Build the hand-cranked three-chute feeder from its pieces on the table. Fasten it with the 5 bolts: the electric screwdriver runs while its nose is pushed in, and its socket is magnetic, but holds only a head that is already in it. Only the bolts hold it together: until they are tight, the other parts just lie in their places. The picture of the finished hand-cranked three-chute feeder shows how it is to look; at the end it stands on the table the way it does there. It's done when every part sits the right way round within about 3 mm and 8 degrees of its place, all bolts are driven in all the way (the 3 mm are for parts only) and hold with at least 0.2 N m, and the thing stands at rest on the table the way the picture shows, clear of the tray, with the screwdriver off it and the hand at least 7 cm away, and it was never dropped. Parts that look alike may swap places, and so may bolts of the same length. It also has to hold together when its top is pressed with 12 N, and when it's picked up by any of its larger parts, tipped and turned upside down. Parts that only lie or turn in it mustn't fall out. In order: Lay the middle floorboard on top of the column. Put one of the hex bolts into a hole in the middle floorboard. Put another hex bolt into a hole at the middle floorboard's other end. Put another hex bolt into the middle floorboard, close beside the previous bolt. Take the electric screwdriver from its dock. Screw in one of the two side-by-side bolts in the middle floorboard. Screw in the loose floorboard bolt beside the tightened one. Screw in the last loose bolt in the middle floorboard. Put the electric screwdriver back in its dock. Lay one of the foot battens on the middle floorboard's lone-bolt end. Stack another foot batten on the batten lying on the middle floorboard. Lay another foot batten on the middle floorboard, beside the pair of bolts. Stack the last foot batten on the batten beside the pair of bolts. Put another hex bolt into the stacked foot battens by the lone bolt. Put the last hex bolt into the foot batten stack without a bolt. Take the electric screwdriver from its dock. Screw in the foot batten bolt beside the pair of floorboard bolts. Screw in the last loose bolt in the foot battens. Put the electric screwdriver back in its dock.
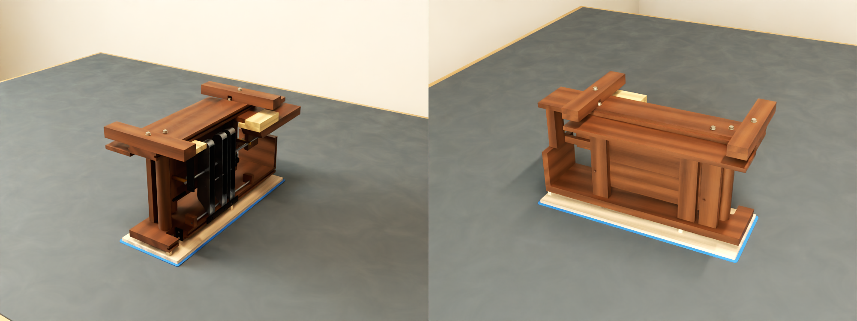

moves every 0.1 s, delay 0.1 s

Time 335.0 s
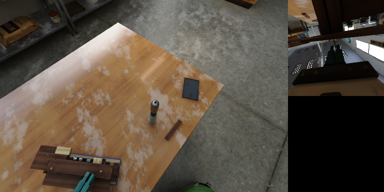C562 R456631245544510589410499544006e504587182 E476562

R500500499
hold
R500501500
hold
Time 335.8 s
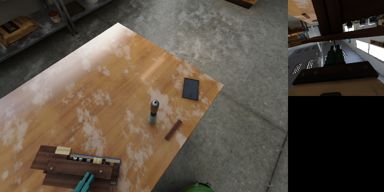C562 R456631245544510589410499544006e503587183 E476562

R500500500
hold
hold
hold
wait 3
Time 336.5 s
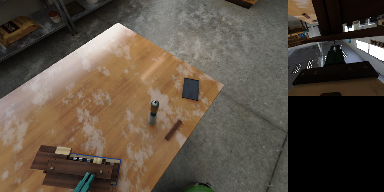C562 R456631245544510589410499544006e503587183 E476562

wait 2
R501499500
hold
R500498501
R500498502
R500499502
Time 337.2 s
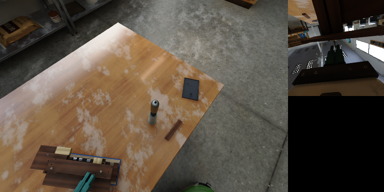C562 R456631245544510589410499544006e504587183 E476562

R500499501500499500500
hold
hold
hold
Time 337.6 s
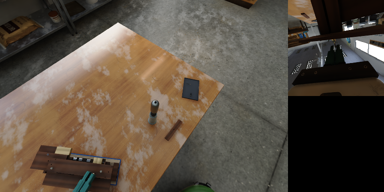C562 R456631246543510590410499543006e504588182 E476562

hold
hold
hold
hold
R500500500
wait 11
R500501500
hold
R500501500
R500501500
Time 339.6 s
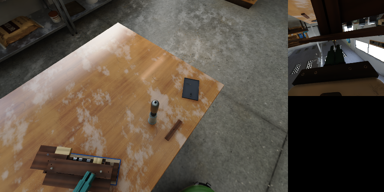C562 R456631246543510590410499543006e504588182 E476562

hold
R500501500
hold
R500500500
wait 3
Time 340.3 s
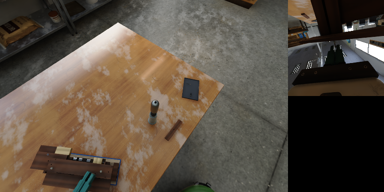C562 R456631246543510590410499543006e504588183 E476562

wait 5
R501499500
hold
R501498500
R501499499
R501499498
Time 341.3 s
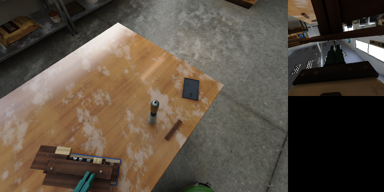C562 R456631246543510590410499543006e504588182 E476562

hold
hold
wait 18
R500501500
hold
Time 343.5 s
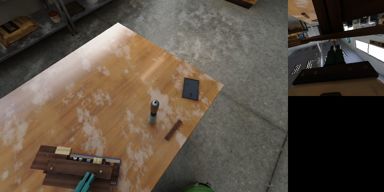C562 R456631245543510590410499543006e504588182 E476562

R500501500
R500501500
hold
R501501500
R500500500
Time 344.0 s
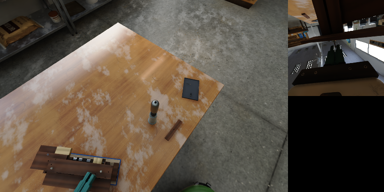C562 R456631245543509590410499543006e504588182 E476562

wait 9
R500499500
R500498501
R501498502
hold
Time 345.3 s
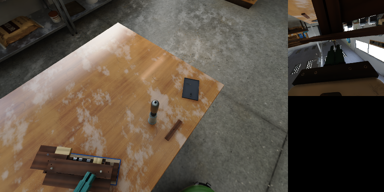C562 R456631245543510590410499543006e504588182 E476562

hold
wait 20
R500500501500501500500
R501501501
R501501500
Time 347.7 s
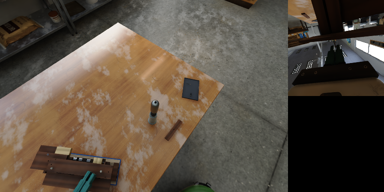C562 R456631246544510590410499544006e504588182 E476562

hold
R500501499
hold
hold
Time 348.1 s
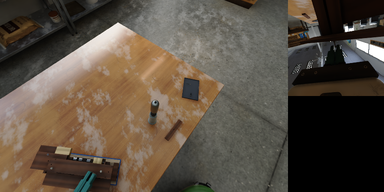C562 R456631246544510589410499544006e504588183 E476562

R500501501
hold
R500501500
R500501500
R500502501
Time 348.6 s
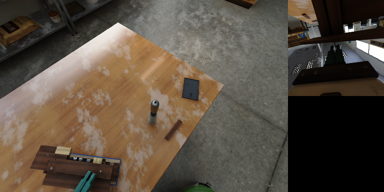C562 R456632246544510589410499544006e504588183 E476562

R500503501
R500500500
hold
hold
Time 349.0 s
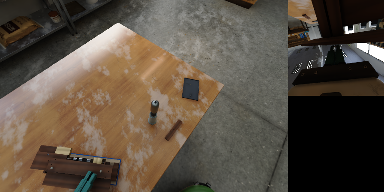C562 R456633246544510589410499544006e504588184 E476562

hold
hold
hold
hold
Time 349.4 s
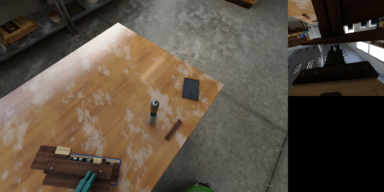C562 R456632246544510589410499544006e504588184 E476562

hold
hold
hold
hold
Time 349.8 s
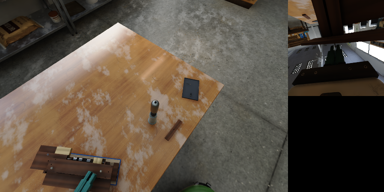C562 R456632246544510589410499544006e504588184 E476562

R501500501
R501501501
R501502501
R500503500
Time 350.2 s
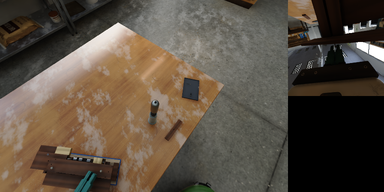C562 R456633246544510589410499544006e504588184 E476562

R500503500
R500503500
hold
R500501500
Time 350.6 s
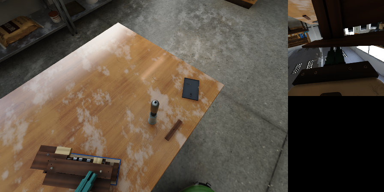C562 R456634246544510589410499544006e503589185 E476562

hold
hold
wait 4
R501500500500500500514
R501500500500500500508
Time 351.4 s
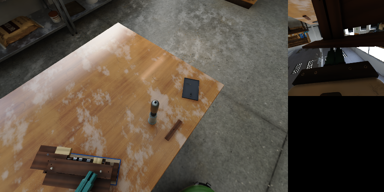C562 R456634246544510589410499544006e503589185 E476562

hold
R500500500
hold
hold
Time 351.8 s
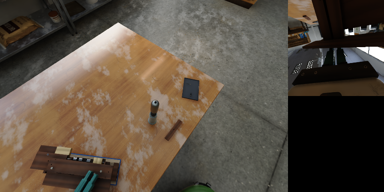C562 R457634246544510589410499544016e503589185 E476562

R500499500500500500536
R500494500
R500487500
R499477498
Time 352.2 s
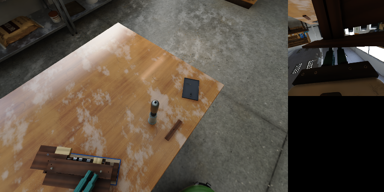C562 R457633246544510589410499544018e504589184 E476562

R499468496e507491481
R498462493
R497459491500500499500e504486479
R496458490
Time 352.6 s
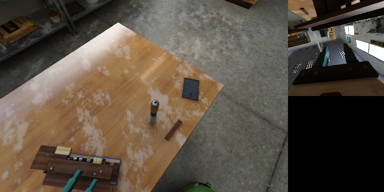C562 R456623245544510589410499544049e506586177 E476562

R496459491500500499500
R497468494
R498480496e500491493
R499490498
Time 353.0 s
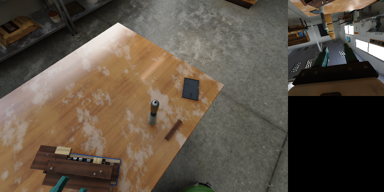C562 R454605241544510589410500544050e508580170 E476562

hold
hold
R500500500
hold
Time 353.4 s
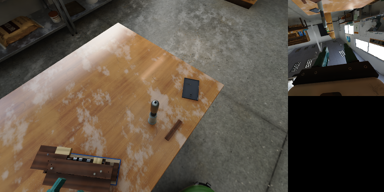C562 R454602240544510589410500544050e507579169 E476562

hold
hold
hold
hold
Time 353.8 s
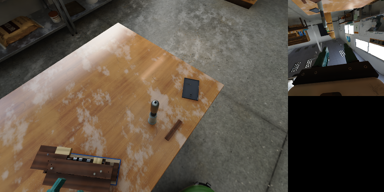C562 R454602240544509589410500544050e507579170 E476562

hold
hold
hold
hold
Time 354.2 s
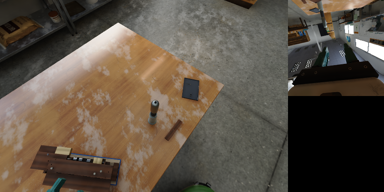C562 R454602240544509589410500544050e507579170 E476562

hold
hold
hold
hold
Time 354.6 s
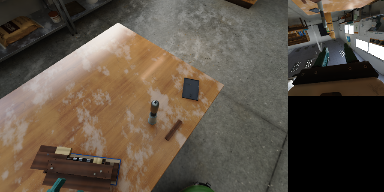C562 R454602240544509589410500544050e507579170 E476562

hold
hold
hold
hold
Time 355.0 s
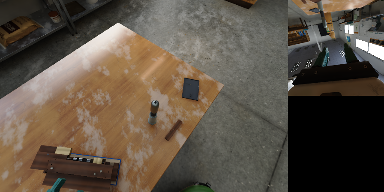C562 R454602240544509589410500544050e507579170 E476562

hold
hold
hold
hold
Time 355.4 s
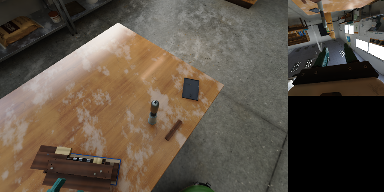C562 R454602240544509589410500544050e507579170 E476562

hold
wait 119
E511500
E534500
E556500
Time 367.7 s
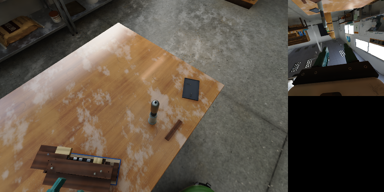C562 R454602241545509589411500545050e507579169 E477562

E562500
E546500
hold
hold
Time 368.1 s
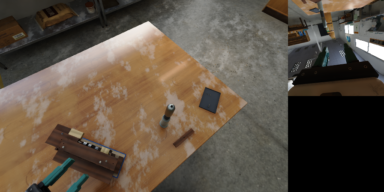C562 R457602251564509576423500564050e491579170 E490562

hold
hold
hold
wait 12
R504500502499503501500
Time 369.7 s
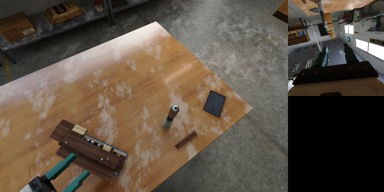C562 R457602253567509574426500567050e489579170 E492562

R509501504497507503500
R519501508494515507500
R528501512492522510500e477480512
R533502515491528513500
